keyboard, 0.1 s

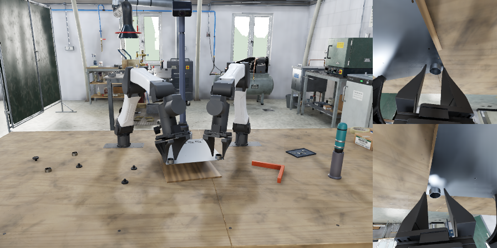R -60 408 984, 21 93 -30, 81 1 58, 41. L 122 408 1025, -12 96 -25, 94 3 -34, 38. Camera 502, 0 27 96, 100 0 0

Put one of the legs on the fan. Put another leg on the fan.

L> r1 w1 x1
